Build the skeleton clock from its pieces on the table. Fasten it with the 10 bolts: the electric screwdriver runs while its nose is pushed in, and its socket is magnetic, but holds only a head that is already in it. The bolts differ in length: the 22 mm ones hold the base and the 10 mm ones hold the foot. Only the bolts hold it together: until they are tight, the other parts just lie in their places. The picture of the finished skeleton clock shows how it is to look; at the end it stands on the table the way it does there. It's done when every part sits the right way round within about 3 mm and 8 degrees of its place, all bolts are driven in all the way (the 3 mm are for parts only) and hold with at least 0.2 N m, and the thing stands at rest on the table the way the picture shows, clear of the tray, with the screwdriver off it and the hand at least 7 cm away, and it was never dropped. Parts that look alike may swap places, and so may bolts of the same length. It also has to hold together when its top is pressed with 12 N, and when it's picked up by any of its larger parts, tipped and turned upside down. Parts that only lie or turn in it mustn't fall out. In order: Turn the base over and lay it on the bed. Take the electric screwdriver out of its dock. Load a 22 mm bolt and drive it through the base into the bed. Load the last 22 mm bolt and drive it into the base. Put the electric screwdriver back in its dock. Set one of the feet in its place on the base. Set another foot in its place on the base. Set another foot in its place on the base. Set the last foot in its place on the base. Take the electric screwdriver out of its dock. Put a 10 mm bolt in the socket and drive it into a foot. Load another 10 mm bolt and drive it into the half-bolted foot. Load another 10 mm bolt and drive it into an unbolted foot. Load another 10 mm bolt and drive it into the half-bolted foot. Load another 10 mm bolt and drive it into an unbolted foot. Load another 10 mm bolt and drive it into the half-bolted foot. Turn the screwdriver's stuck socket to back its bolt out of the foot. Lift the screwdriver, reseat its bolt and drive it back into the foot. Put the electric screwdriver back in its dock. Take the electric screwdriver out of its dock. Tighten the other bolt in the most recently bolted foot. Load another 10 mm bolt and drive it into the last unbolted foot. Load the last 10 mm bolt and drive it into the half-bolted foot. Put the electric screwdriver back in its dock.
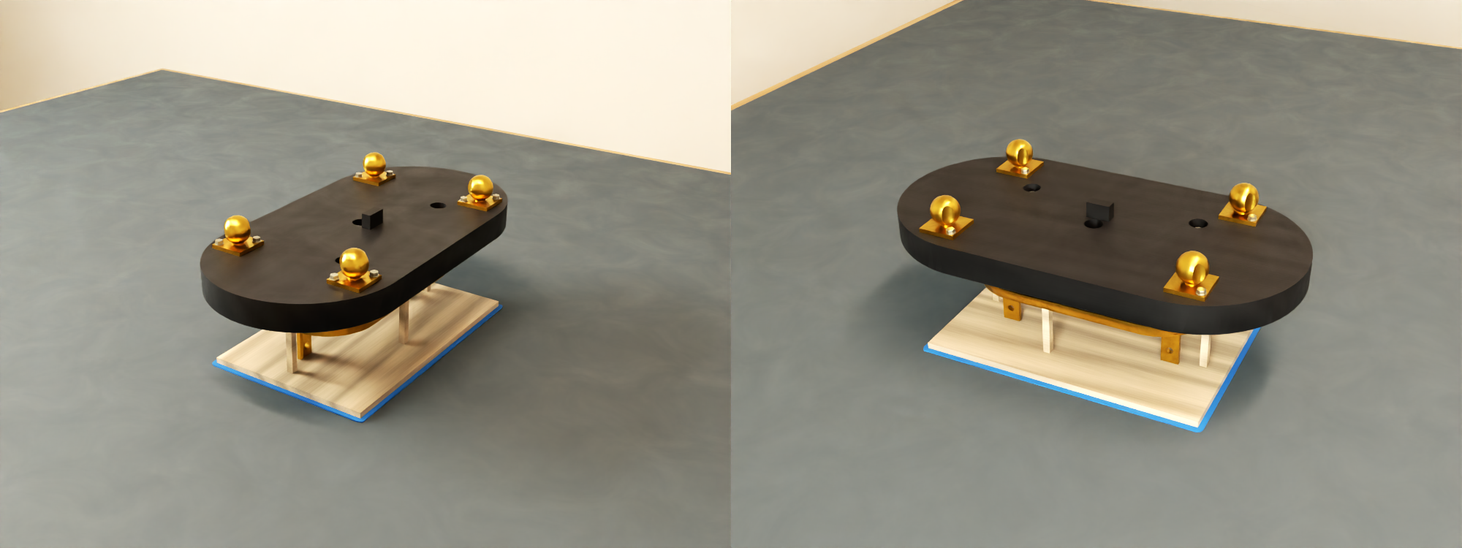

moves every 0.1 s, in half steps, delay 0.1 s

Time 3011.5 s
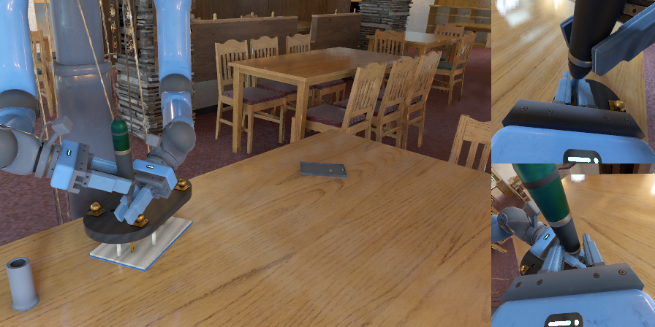C523 R447588449589537526520519404037e369572508 L443608445462545420409497542014e454572570

hold
hold
hold
hold
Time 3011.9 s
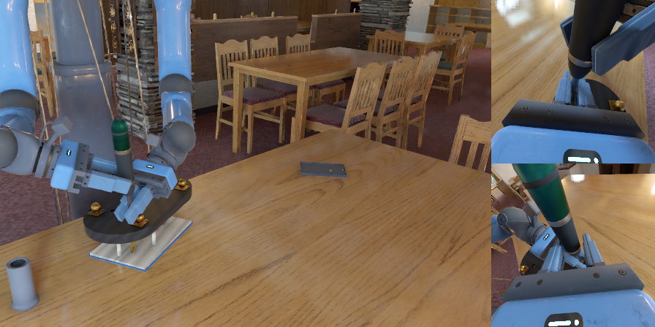C523 R447588449589536526520519404037e369572508 L444608445462545420409497542014e454572570

hold
hold
hold
hold
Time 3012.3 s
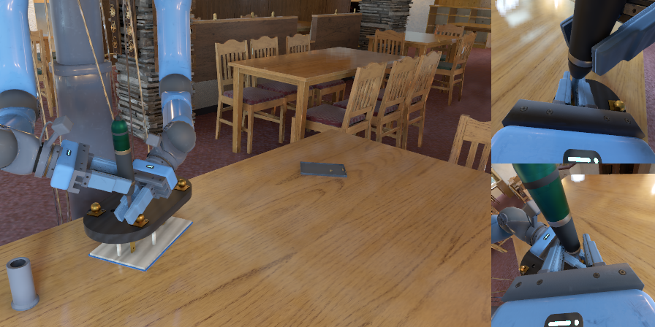C523 R447588448589536526520519404037e369572508 L444608445462545420409497542014e454572570

hold
hold
hold
hold
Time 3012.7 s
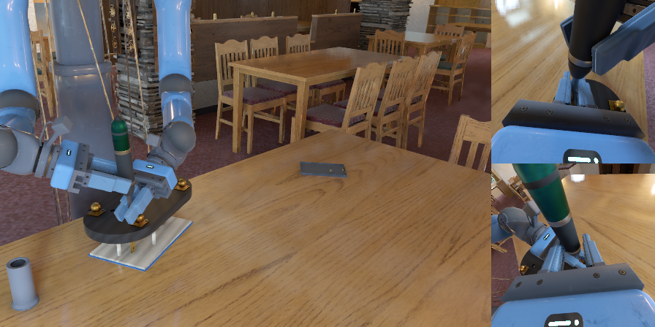C523 R447588449589536526520519404037e369572508 L443608445462545419409497542014e454572570

hold
hold
hold
hold
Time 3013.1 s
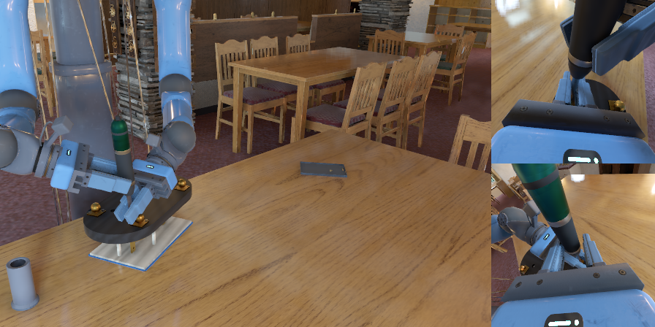C523 R447588449589537526520519404037e369572508 L443608445462545420409497542014e454572570

hold
hold
hold
hold
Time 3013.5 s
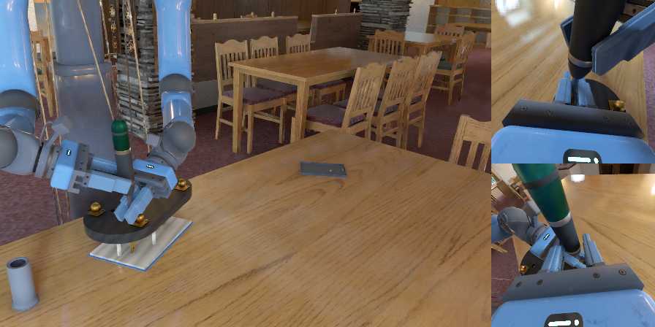C523 R447588449589536526520519404037e369572508 L444607445462545420409497542014e454572570

hold
hold
L499502492500500498514
R502502498500494502500 L499502492500500500510
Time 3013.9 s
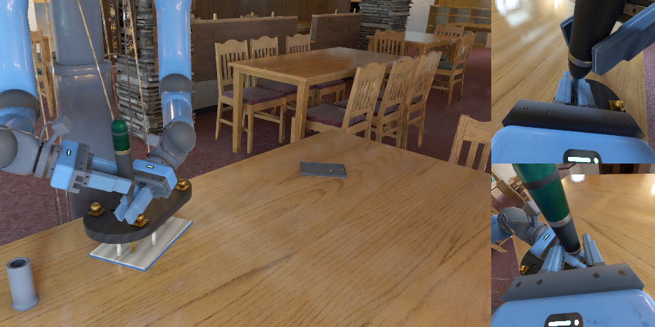C523 R447588449589536526520519404037e369572508 L444608445462545420409497542014e454572570

R502502498500488502500 L499502492498500500500
R502502498500486500500
R502502498498486500500 L499502492500502500500
R502502498498486500500 L495502497500514502500
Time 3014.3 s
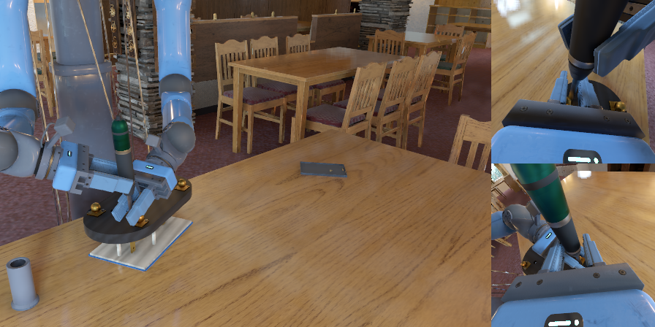C523 R447588449587537533529518406037e370571505 L443608445462545419409498542024e454572570

R500502498500486500500 L494500503501526504500
R502502500500486500500 L495500505503530506500
R504502499498486500500 L492500503503532506500
R502502500498486500500 L492500503501532506500
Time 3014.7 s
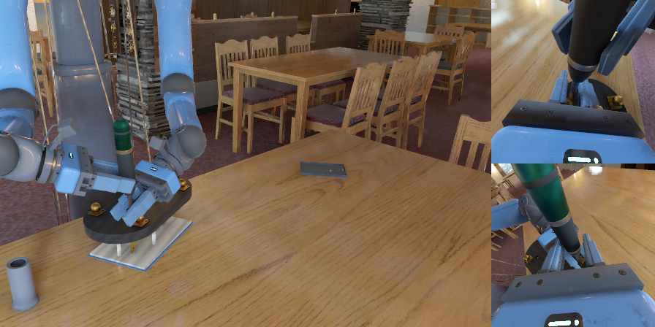C523 R448588449583537542539517409037e372569500 L442608445446544428419495558024e456571565

R502502500498488500500 L493500505501532506500
R502502500500492500500 L495500505503532506500
L497498507503532506500
L495498507501532506500
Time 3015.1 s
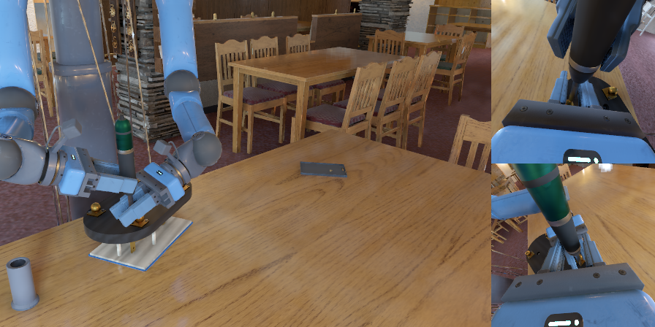C523 R448589449579537549546517413037e374568496 L441607446429542444435491576024e460567555

L495500507501532506500
L497500507503532506500
L497498507503530506500
L497498505501518504500
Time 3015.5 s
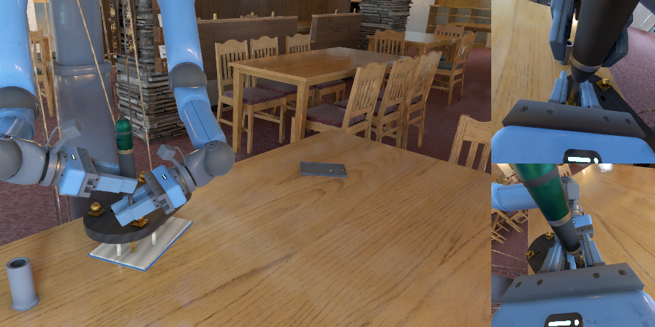C523 R448589449579537549546517413037e374568496 L440607448415538463456488589024e466560543

hold
hold
R500500500 L500500500500500498476
hold
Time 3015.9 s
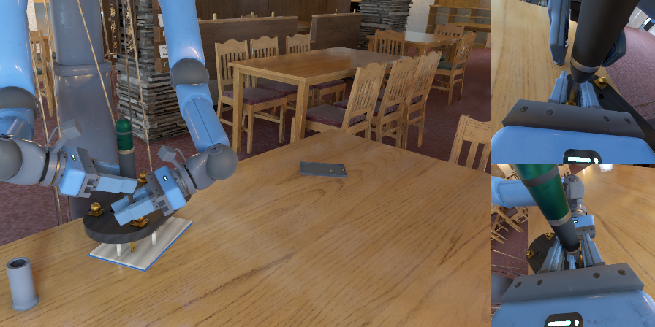C523 R448589449579537549546517413037e374568496 L439607448413537467460488591024e467556538

hold
hold
hold
hold
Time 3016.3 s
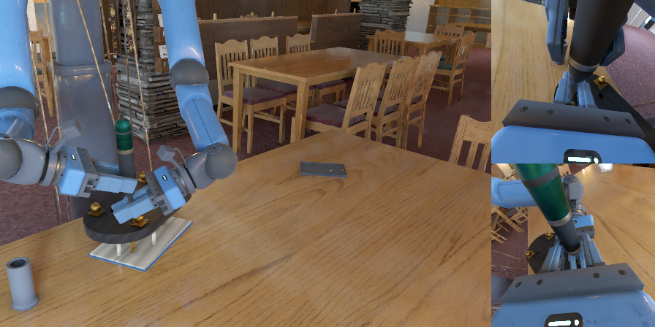C523 R448589449579537548545517413037e374568496 L439607449413538467460488591014e467557538

hold
hold
hold
hold
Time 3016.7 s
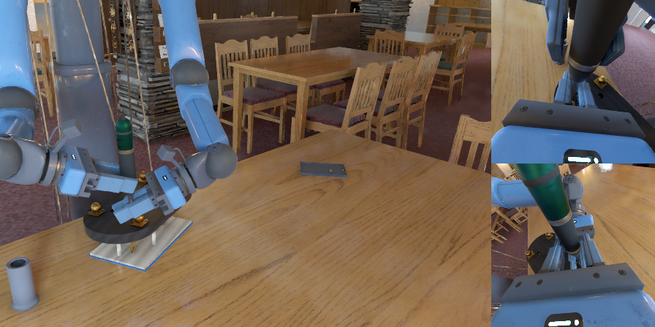C523 R448589449579537548546517413037e374568496 L439607449414538467460488591014e467557538

hold
hold
hold
hold
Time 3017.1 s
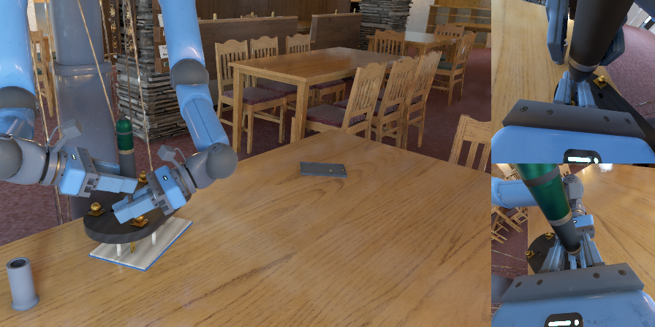C523 R448589449579537548545517413037e374568496 L439607449413538468461488591014e467557538

R500502498500500502500 L499502494500496500500
R501502496502500502500 L501502492500490500500
R503502495502500502500 L500502490500484500500
R502500498500500500500 L501502492500482498500
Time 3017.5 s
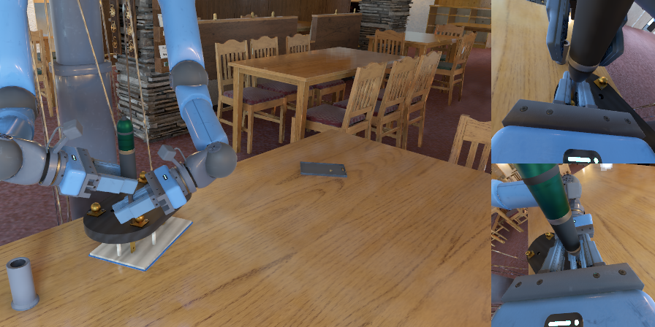C523 R448589449579537549545518413037e374567495 L440607448415538464456488589014e467558540

R500500500498500498500 L501502492500484498500
L503502491500484498500
R500500500498500500500 L503502491500484498500
R499500496500500502500 L503502491500484498500
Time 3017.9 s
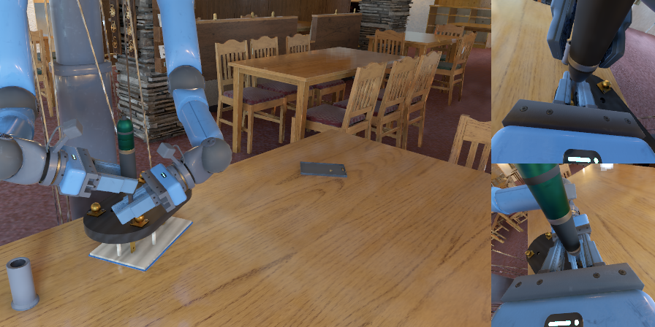C523 R448589449579537548546517413037e374568496 L440607448420539454446488583014e464563547

R501500494504500501500 L502502490500482498500
R503500493504500501500 L502502490500482500500
L503502491498482498500
L503502491498484498500
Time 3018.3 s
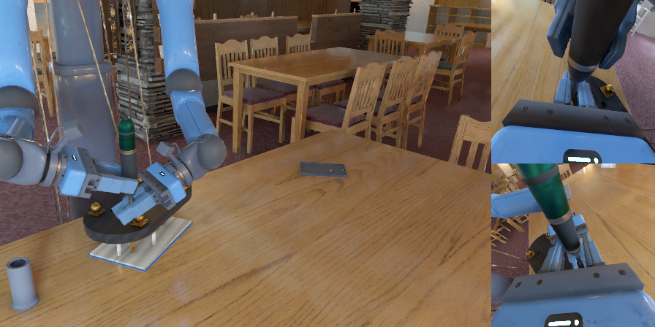C523 R448589449578538549546519413037e375567495 L441607447427540445436488576014e462566552

R499500496 L503502491500484498500
R500500498498502498500 L503502491499484496500
L503502491499484496500
R502502498502500500500 L505502491498482498500
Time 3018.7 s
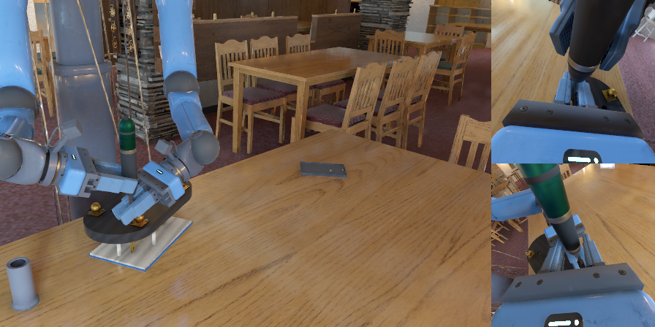C523 R448588449579538549546517413037e374567495 L441607446435542437427489568014e459568558

R501502496504500501500 L505500491498484498500
R503502493505500503500 L505502491499484496500
L505502491500484498500
R501502496 L505502491497484496500
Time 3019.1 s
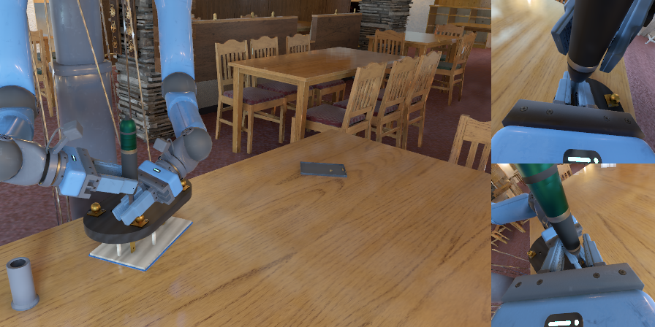C523 R448589449578537550546520413037e375567494 L442608445443543430419489558014e457570562

R501502496498502500500 L505502493497484496500
L505502493499484496500
L505502491499484496500
R503502495 L505502491497484496500
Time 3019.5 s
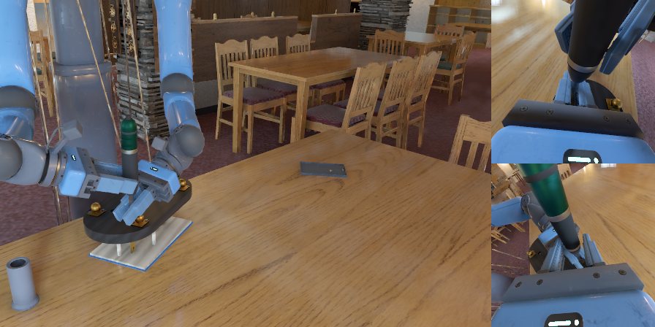C523 R448589449578538550546519413037e375567494 L443608445453544423413490548014e456571566

L505502493497486496500
L503502493
hold
hold
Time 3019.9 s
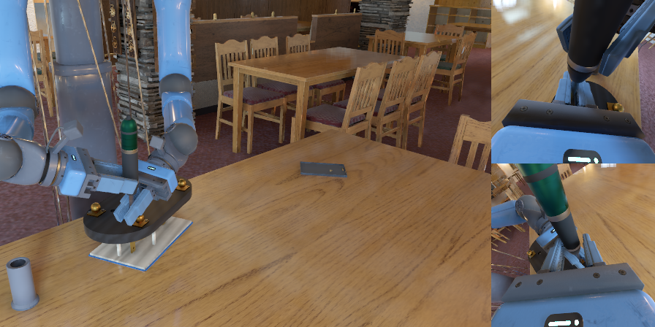C523 R448589449578538550546519413037e375567494 L443608445459544420409491541014e454572569

hold
hold
hold
hold
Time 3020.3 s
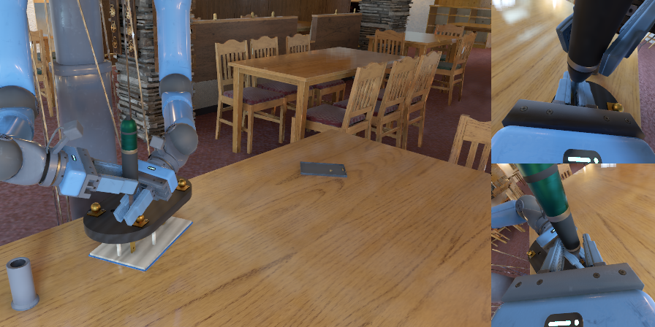C523 R448589449578538550546519413037e375567494 L443608445459544420409491541014e454572569

hold
hold
hold
hold
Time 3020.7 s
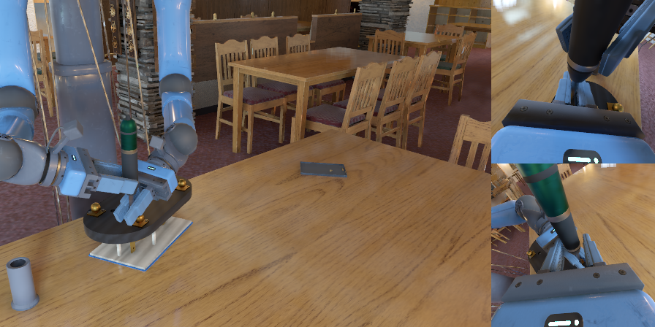C523 R448589449578538550546519413037e375567494 L443608445459544420409491541014e454572569

hold
hold
hold
hold
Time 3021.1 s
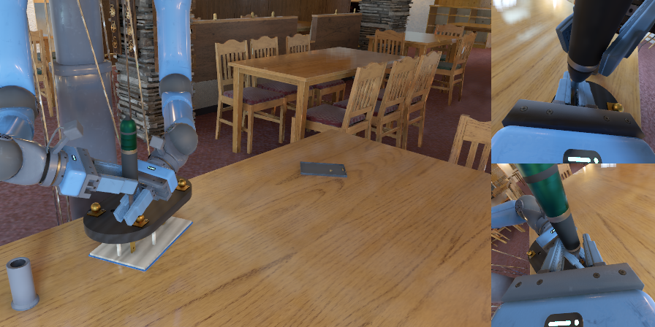C523 R448589449578538550546519413037e375567494 L443608445459544420409491541014e454572569

hold
hold
hold
hold
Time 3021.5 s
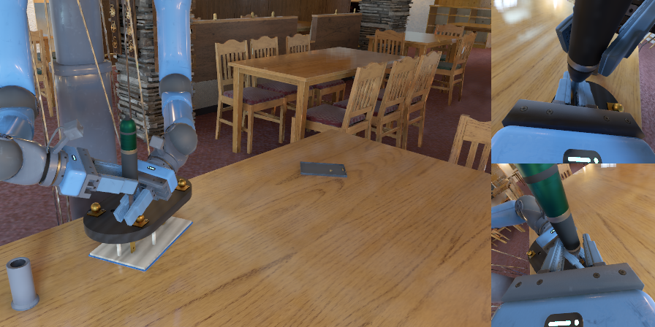C523 R448589449578538550546519413037e375567494 L443608445460544420409491541014e454572569

hold
hold
hold
hold
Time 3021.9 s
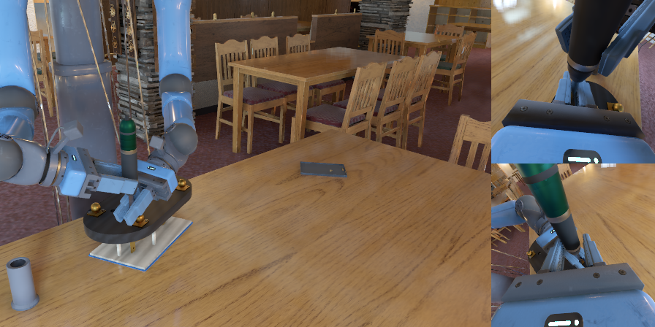C523 R448589449578538550546519413037e375567494 L443608445459544420409491541014e454572569

hold
hold
hold
hold
